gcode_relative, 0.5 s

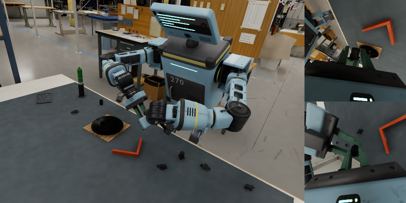R 480 6 962, 0 70 -72, 26 -69 -68, 21. L 480 28 943, -45 -52 -72, 89 -33 -32, 36. Base. Camera 1098 475 1466, -72 -51 -47, -61 78 10

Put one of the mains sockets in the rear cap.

T1 G91 G1 X0.0 Y-0.1 Z-0.4 A0.0 B0.0 C0.0 S0.0
T2 G91 G1 X9.0 Y16.1 Z16.4 A-0.2 B-1.6 C-1.4 S36.4
